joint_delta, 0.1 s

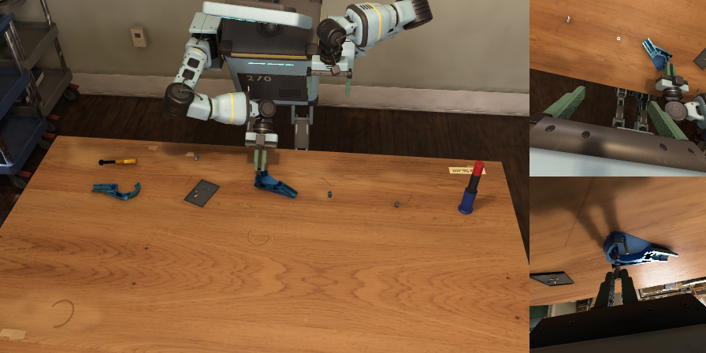R joints 118 10 -112 124 -144 96 121, 446 -11 820, 71 -1 -71, 1 100 0, 13. L joints 4 135 58 118 134 -88 60, 376 215 1109, 1 0 -100, 0 -100 0, 110. Torso joints 357. Base. Camera 1874 229 2157, -72 -11 -69, -12 99 -3

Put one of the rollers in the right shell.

R498500498499497499500487
